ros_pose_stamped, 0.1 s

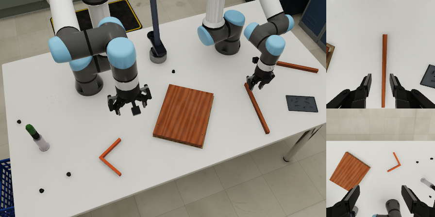R 546 -295 395, 0 0 -100, 0 -100 0, 85. L 458 345 124, 0 -1 -100, 16 99 -1, 41. Camera 1102 -386 1228, -52 19 -83, 35 94 0
right_pose: {position: {x: 0.5459, y: -0.2948, z: 0.3946}, orientation: {x: -1.000, y: 0.000, z: 0.001, w: 0.002}}
right_gripper: {position: 0.0852}
left_pose: {position: {x: 0.4584, y: 0.3448, z: 0.1241}, orientation: {x: -0.080, y: -0.997, z: 0.004, w: 0.002}}
left_gripper: {position: 0.0405}

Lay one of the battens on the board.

right_pose: {position: {x: 0.5458, y: -0.2949, z: 0.3946}, orientation: {x: -1.000, y: 0.000, z: 0.002, w: 0.001}}
left_pose: {position: {x: 0.4527, y: 0.3553, z: 0.0881}, orientation: {x: -0.086, y: -0.996, z: 0.001, w: -0.001}}
